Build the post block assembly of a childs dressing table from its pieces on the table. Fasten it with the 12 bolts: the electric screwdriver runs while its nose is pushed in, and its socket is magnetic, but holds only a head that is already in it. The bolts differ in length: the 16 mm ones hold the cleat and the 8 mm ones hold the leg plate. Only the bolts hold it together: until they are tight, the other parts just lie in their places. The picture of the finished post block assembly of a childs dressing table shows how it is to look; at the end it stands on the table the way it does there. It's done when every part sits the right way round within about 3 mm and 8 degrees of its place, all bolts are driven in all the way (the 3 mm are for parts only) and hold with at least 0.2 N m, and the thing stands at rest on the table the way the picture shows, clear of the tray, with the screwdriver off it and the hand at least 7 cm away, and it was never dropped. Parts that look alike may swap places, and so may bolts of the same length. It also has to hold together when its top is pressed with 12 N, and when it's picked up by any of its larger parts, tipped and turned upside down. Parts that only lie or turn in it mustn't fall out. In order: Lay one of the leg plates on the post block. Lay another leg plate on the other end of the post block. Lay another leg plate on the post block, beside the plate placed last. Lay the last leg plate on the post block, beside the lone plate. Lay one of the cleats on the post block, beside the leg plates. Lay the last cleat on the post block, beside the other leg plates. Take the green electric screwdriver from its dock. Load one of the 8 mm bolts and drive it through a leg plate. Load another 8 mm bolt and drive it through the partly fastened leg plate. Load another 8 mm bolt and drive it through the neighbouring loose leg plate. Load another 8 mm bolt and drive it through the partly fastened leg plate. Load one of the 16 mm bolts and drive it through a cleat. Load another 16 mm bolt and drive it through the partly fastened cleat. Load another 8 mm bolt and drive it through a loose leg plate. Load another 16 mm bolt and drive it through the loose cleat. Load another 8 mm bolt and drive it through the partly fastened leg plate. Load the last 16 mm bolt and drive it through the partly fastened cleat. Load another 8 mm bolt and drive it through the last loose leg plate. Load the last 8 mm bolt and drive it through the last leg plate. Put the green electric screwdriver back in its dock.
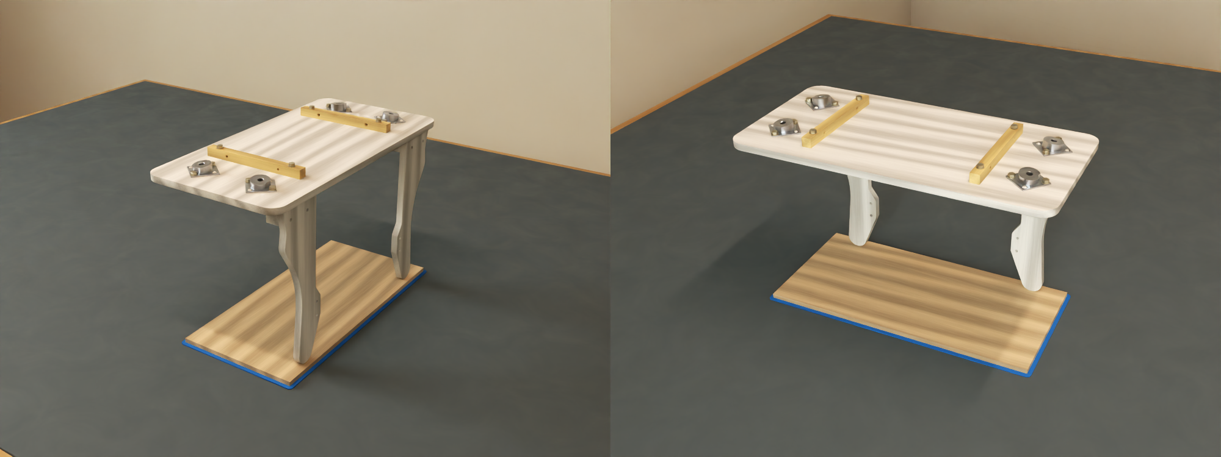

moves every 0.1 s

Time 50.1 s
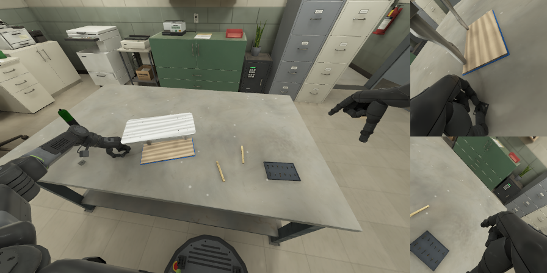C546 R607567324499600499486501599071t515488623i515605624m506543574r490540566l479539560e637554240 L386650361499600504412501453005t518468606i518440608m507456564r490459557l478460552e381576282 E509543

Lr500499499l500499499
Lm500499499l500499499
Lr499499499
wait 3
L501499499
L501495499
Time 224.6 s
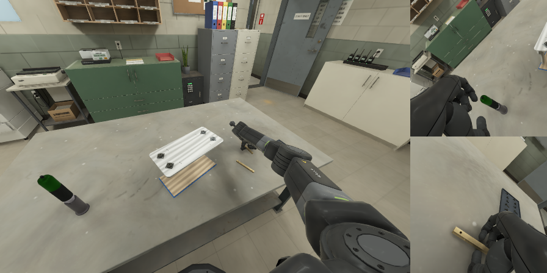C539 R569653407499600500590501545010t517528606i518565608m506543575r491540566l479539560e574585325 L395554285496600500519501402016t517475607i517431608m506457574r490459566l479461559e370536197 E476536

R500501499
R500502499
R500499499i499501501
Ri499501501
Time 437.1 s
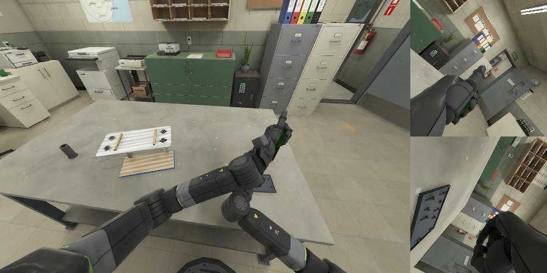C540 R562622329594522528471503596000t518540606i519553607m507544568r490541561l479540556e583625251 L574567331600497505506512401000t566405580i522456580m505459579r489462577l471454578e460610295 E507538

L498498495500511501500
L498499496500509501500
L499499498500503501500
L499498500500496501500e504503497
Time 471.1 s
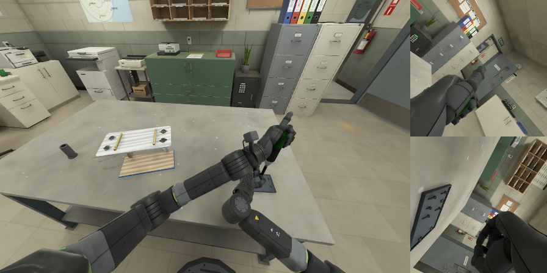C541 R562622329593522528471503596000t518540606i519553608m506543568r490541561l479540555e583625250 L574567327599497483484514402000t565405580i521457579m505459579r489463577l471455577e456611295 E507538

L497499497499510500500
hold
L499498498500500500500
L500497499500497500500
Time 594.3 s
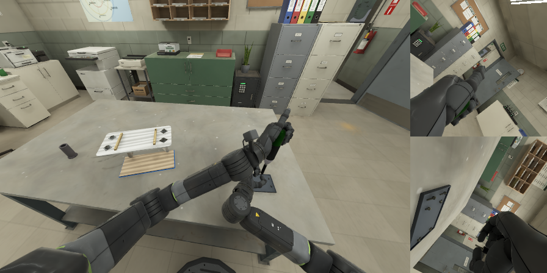C541 R561621329593522528470503595003t518533606i518561608m506543573r490541566l478540559e587622255 L573565329599495490491515401000t565405580i522458577m505461577r489464575l471456576e457610295 E507538

R493498498t499489500i499511500 L500485501e502491509
R489497496500499502500t499485501i498515500 L500475503e503484515
R487498494498499506500t498486503i497516505 L500464506e504475521
R490500494495498514500t497485511i498517513 L499453510501499501500e504466526
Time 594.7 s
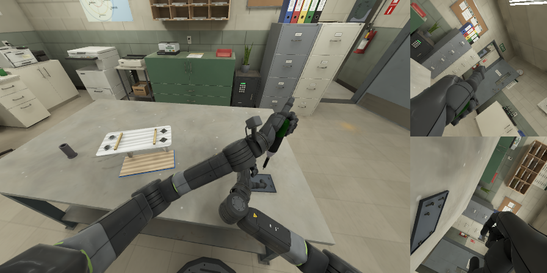C541 R558621327592528529469503595029t516517609i515579612m506543574r490540566l478540559e585623255 L574554331599495490491515402000t565405580i522458577m505461577r489464575l471456576e458605299 E507538

R496503495491496522500t498487515i499510514 L499448513e504460527
R502505496489495529500 L493452514500498501500e499463524
R507507497487494532500i500502503 L483462514500497501500
R508509497486495534500t501499501 L468475514500496501500e477485512
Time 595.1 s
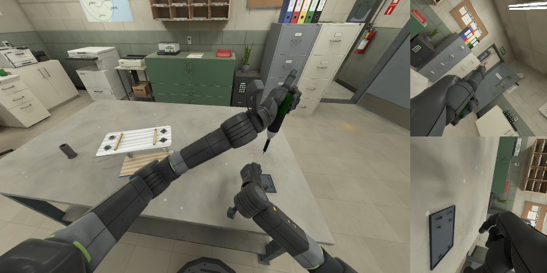C541 R558626326571565527461504592045t515506623i515588624m506543574r490540566l478540559e587623251 L570538337600495493494515401000t565405580i522458577m505461577r489464575l471456576e458592308 E507538

R507509497485495534500t500499500 L455487513501494501500e465496506
R505509497482496533500 L446495512501493500500e457502502
R502509497479497530500t500499500 L443498512500492500500
R500509497476498527500 L443498513500493500500e454503496
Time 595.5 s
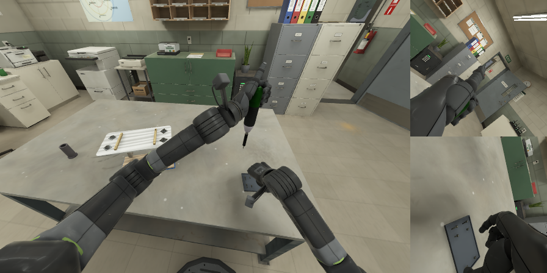C541 R559631325536593509454509588046t515505623i515589624m506543574r490540566l478540559e591623248 L550536342600495503504515401000t565405580i522458577m505461577r489464575l471456576e444592309 E507538

R498511496475498524500 L443499513500493501500
R497514496478498520500 L442499514500493501500e451500492
R497517497484499515500 L442499513500492501500e451498490
R498517498490499509500 L442499513501492501500
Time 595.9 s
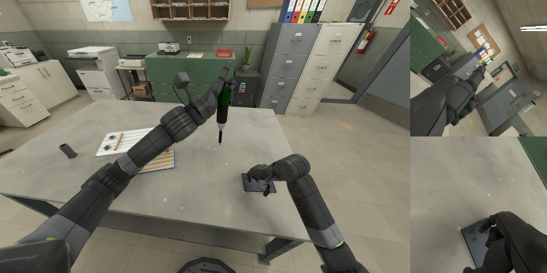C541 R558637323512598483449520583046t515505623i515589624m506543574r490540566l478540559e589622252 L527537348599495513514515402000t565405580i522458577m505461577r489464575l471456576e425593306 E507538

R499514498 L443499512501493501500e453495484
R499509499 L444499513500493501500e453494482
R500504499 L444499513500493500500e455492480
L444499513500493500500
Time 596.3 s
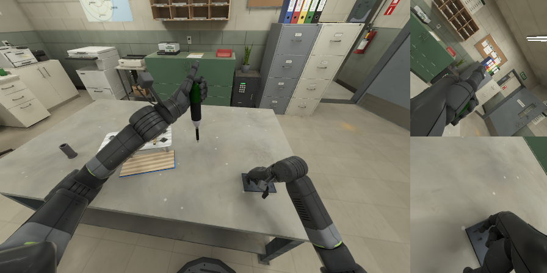C541 R558640323510598481448521583046t515505623i515589624m506543574r490540566l478540559e589623251 L505537354597495523523515404000t565405580i522458577m505461577r489464575l471456576e408591299 E507538

R500499499 L443499513500492501500e457490475
L444499512500492501500
L445499512500492501500e462486472
L445499513500493501500
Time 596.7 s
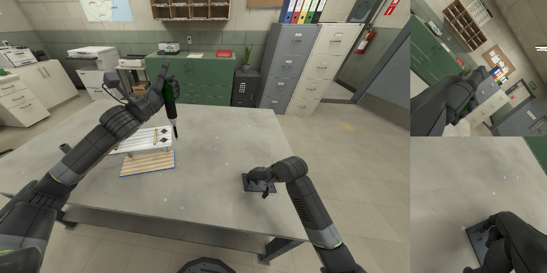C541 R558640323510598481448521583046t515505623i515589624m506543574r490540566l478540559e589623251 L483538360594495533534515407000t565405580i522458577m505461577r489464575l471456576e392588288 E507538

L445498514500493501500e467482472
L447500514500493501500e471484473
L452502512500493501500e476486475
L463505509500495501500
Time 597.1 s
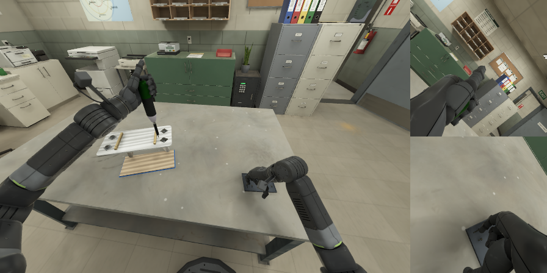C541 R558640323510598481448521583046t515505623i515589624m506543574r490540566l478540559e589623251 L463538366591496542542516411000t565405580i522458577m505461577r489464575l471456576e381582277 E507538

L476508505500496500500
L489509502
L497507500e498502495
L501504499
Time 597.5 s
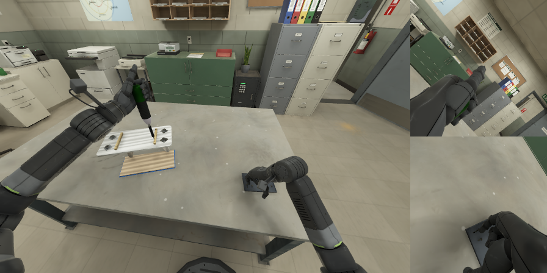C541 R558640323510598481448521583046t515505623i515589624m506543574r490540566l478540559e589623251 L458542368590495544544515412000t565405580i522458577m505461577r489464575l471456576e379582273 E507538

hold
hold
hold
hold
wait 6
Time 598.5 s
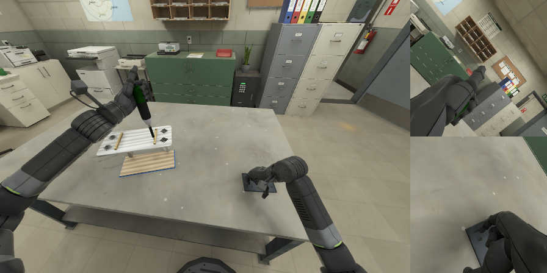C541 R558640323510598481448521583046t515505623i515589624m506543574r490540566l478540559e589623251 L458542368590495544544515412000t565405580i522458577m505461577r489464575l471456576e379582273 E507538

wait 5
L501498498
L501498496
L501499495
L501501496
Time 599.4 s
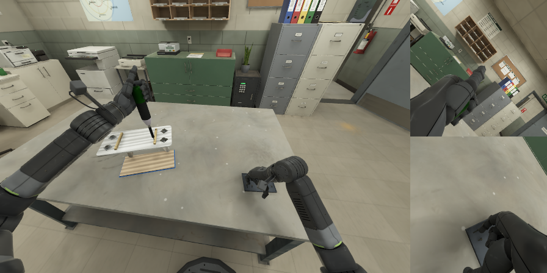C541 R558640323510598481448521583046t515505623i515589624m506543574r490540566l478540559e589623251 L458542367590495544544516412000t565405580i522458577m505461577r489464575l471456576e378583272 E507538

L501502497
L502501498
L502500499
L501500499
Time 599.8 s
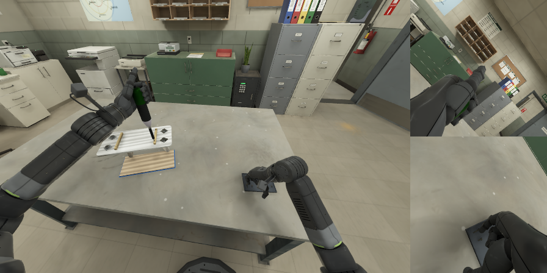C541 R558640323510598481448521583046t515505623i515589624m506543574r490540566l478540559e589623251 L458544367590495544544515412000t565405580i522458577m505461577r489464575l471456576e379583272 E507538

hold
L500499499
L500499500
hold
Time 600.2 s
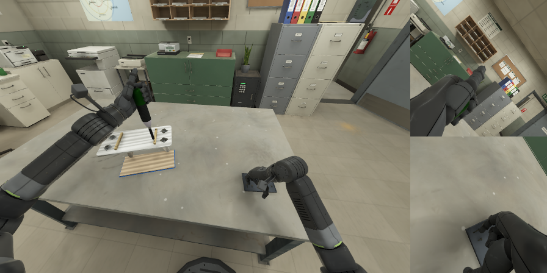C541 R558640323510598481448521583046t515505623i515589624m506543574r490540566l478540559e589623251 L458544367590495544544516412000t565405580i522458577m505461577r489464575l471456576e379584272 E507538

L501499500
L501499499
L501499499
L501499498
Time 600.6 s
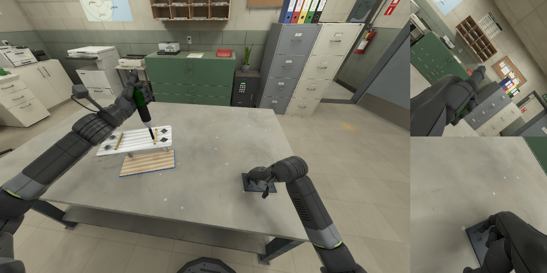C541 R558640323510598481448521583046t515505623i515589624m506543574r490540566l478540559e589623251 L458545367590495544544515412000t565405580i522458577m505461577r489464575l471456576e379584271 E507538

L502499498
hold
L502500498
L502502498
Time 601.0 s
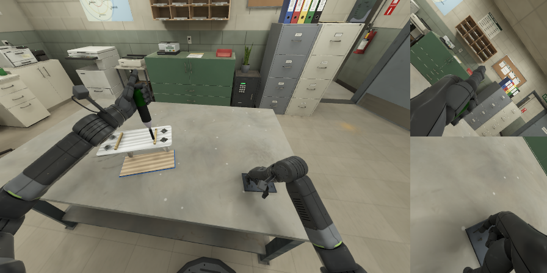C541 R558640323510598481448521583046t515505623i515589624m506543574r490540566l478540559e589623251 L458545367590495544544516412000t565405580i522458577m505461577r489464575l471456576e379584271 E507538

L502504498
L501504499
L501504499
hold
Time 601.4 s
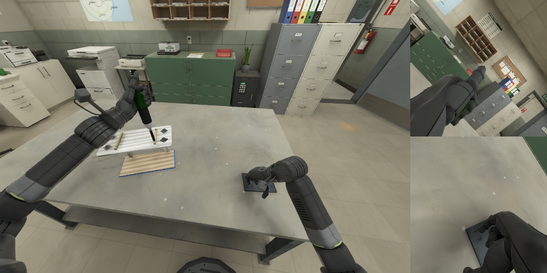C541 R558640323510598481448521583046t515505623i515589624m506543574r490540566l478540559e589623251 L458547367590495544544516412000t565405580i522458577m505461577r489464575l471456576e379586271 E507538

L501498499
hold
hold
hold
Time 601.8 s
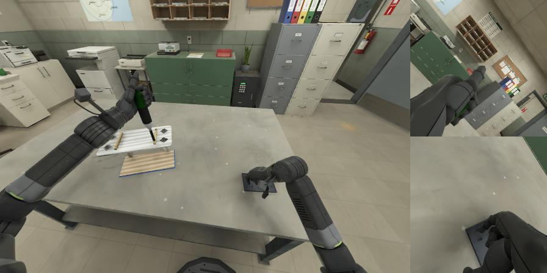C541 R558640323510598481448521583046t515505623i515589624m506543574r490540566l478540559e589623251 L458547367590495544544515412000t565405580i522459577m505461577r489464575l471456576e379585271 E507538

hold
hold
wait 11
L502500499
L502503499
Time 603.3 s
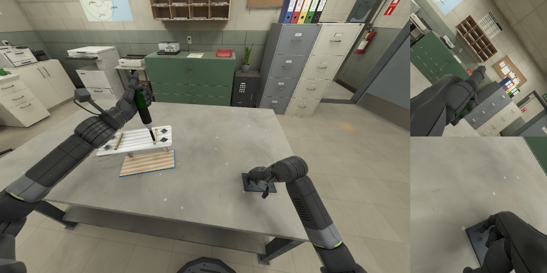C541 R558640323510598481448521583046t515505623i515589624m506543574r490540566l478540559e589623251 L458547367590495544544516412000t565405580i522459577m505461577r489464575l471456576e379586271 E507538

L503505499
L503505500499500501500
L503505501
hold
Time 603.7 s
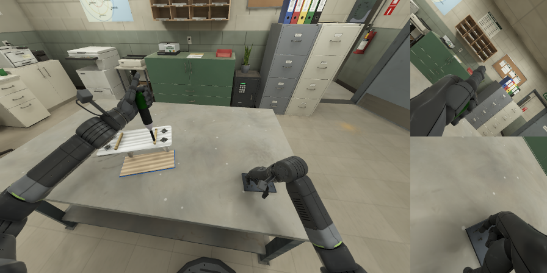C541 R558640323510598481448521583046t515505623i515589624m506543574r490540566l478540559e589623251 L458548367590496544544516412000t565405580i522459577m505461577r489464575l471456576e379586271 E507538

L501504501
L501504501
L502505501
hold
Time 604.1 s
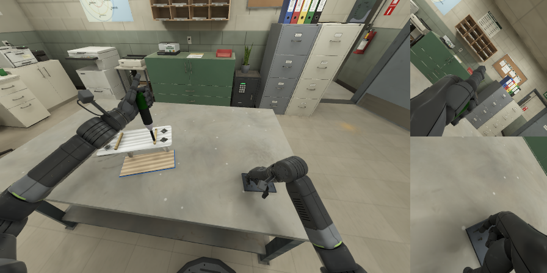C541 R558640323510598481448521583046t515505623i515589624m506543574r490540566l478540559e589623251 L459548367590497544544516412000t565405580i522459577m505461577r489464575l471456576e379586272 E507538

hold
hold
hold
hold
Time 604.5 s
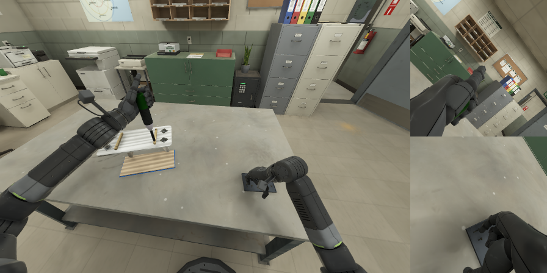C541 R558640323510598481448521583046t515505623i515589624m506543574r490540566l478540559e589623251 L459548367590497544544516412000t565405580i522459577m505461577r489464575l471456576e379586272 E507538

hold
Le517530501
R500501500 L501504501
R500504500
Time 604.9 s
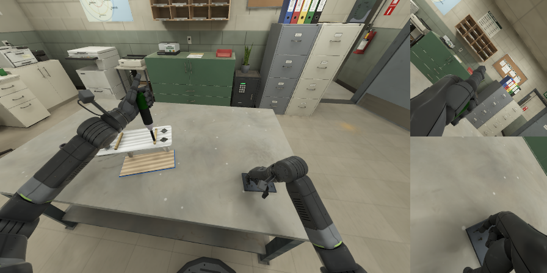C541 R558640323510598481448521583046t515505623i515589624m506543574r490540566l478540559e589623251 L459548367590497544544516412000t565405580i522459577m505461577r489464575l471456576e383592272 E507538

R501506500 L500505501
R501508500 L500505501
R501509500
R500507501
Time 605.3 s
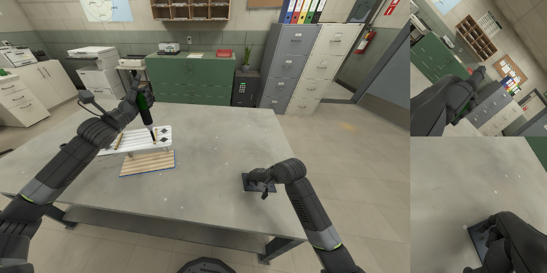C541 R558643323510598481448521583046t515505623i515589624m506543574r490540566l478540559e589623250 L459549367590497544544516412000t565405580i522459577m505461577r489464575l471456576e383592272 E507538

R500504503 L501505501
R500501505 L501506501
R501500506
R501500507
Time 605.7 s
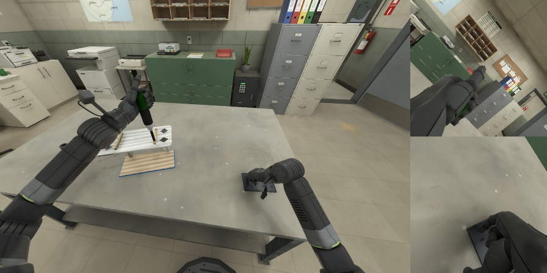C541 R558644325510598481448521583046t515505623i515589624m506543574r490540566l478540559e589623251 L459549367590497544544517412000t565405580i522459577m505461577r489464575l471456576e383593272 E507538

R500500507
R500500507
R500499507
R501499507
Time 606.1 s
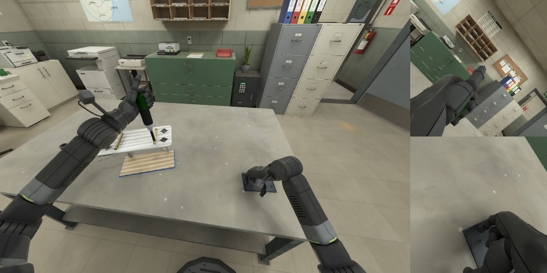C541 R558644327510598481448521583046t515505623i515589624m506543574r490540566l478540559e588623253 L459549367590497544544517412000t565405580i522459577m505461577r489464575l471456576e383592272 E507538

R500500506
R500500505
R500499503
R501497501
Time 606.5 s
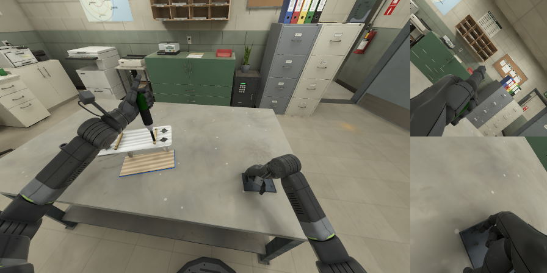C541 R558644329510598481448521583046t515505623i515589624m506543574r490540566l478540559e588622254 L459549367590497544544516412000t565405580i522459577m505461577r489464575l471456576e383593272 E507538

R500493499 L501505501
R501487499
R501487503502500501500 L500505501
R500493510505500503500
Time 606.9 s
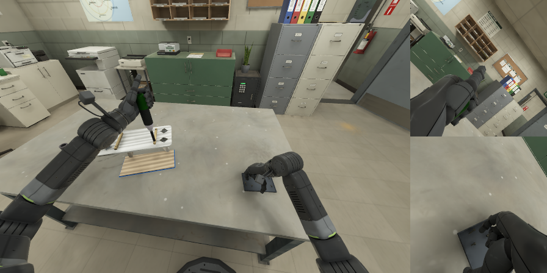C541 R558641329510598482448520583046t515505623i515589624m506543574r490540566l478540559e588621256 L459549367590497544544516412000t565405580i522459577m505461577r489464575l471456576e383593272 E507538

R499502517507500505500t500503496i500494492 L500506501
R499509521509500506500t500508489i501489484
R499513522510500506500t501511485i502489486
R499512520509500505500t501511488i501491493 L501505502
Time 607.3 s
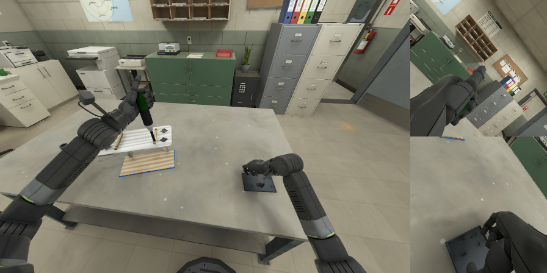C541 R557644337503600493447507584032t515513613i516578609m506543574r490540566l478540559e587622255 L459549367590497544544517412000t565405580i522459577m505461577r489464575l471456576e383593272 E507538

R500508515507500503500t501511493i501490498
Rt501509498i501489500
Rt501510499i501494499 L501506501
Rt501507500i501495500
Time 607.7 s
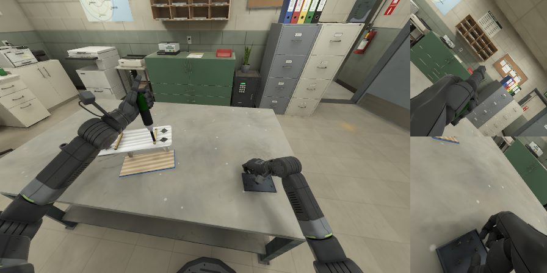C541 R557646341500600499447501585014t517526607i517566608m506543574r490540566l478540559e586623254 L459549367590497544544516412000t565405580i522459577m505461577r489464575l471456576e383593272 E507538

Rt501505500i501495500
Rt500505500 L500505501
Rt500498499i500497499
Rt500504497i501491496m500500498r500500498l501500498
